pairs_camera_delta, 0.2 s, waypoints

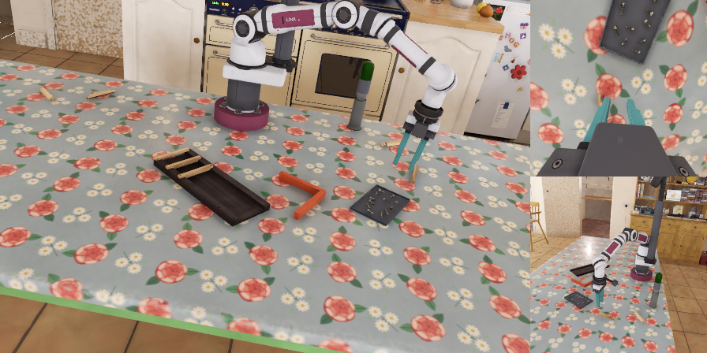R 369 -35 1295, -22 81 54, -90 -38 20, 30. Camera 644, 12 -85 -51

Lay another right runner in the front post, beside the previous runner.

position x=+33 y=-7 z=+24 rotation rx=-0.6 ry=+0.4 rz=-1.7
